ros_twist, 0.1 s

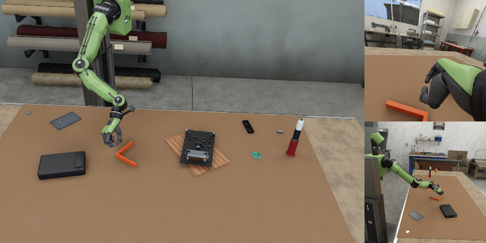R 371 -714 856, 35 -34 -87, -34 -92 22, 3, tips 18 33 106, 18 60 108, 6 43 74, -10 40 66. Base. Camera 1000 -1812 1953, -21 77 -60, 95 30 4

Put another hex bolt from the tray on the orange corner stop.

twist: {linear: {x: 0.018, y: 0.013, z: 0.001}, angular: {x: 0.00, y: 0.00, z: 0.00}}
gripper: {position: 0.003}
thumb: {thumb_x: 0.000, thumb_y: 0.000, thumb_z: 0.000}
index: {index_x: 0.000, index_y: 0.000, index_z: 0.000}
middle: {middle_x: 0.000, middle_y: 0.000, middle_z: 0.000}
ring: {ring_x: 0.000, ring_y: 0.000, ring_z: 0.000}
cmd_vel: {linear: {x: 0.000, y: 0.000}, angular: {z: -0.50}}
